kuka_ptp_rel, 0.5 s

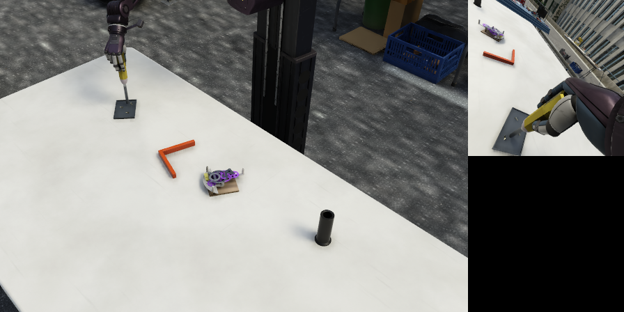R joints 44 57 -60 97 80 -42 -18, 496 -180 177, 2 12 -99, 68 73 10, 21, tips 12 13 104, 20 45 105, 4 47 105, -8 36 47, -18 35 42. Torso joints 768. Base. Camera 1091 1340 1164, -44 -61 -66, -81 58 1

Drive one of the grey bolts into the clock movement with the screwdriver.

PTP_REL {A1 -0.82, A2 1.01, A3 0.01, A4 1.55, A5 -0.62, A6 0.60, A7 0.84}
GRIP(5.8)
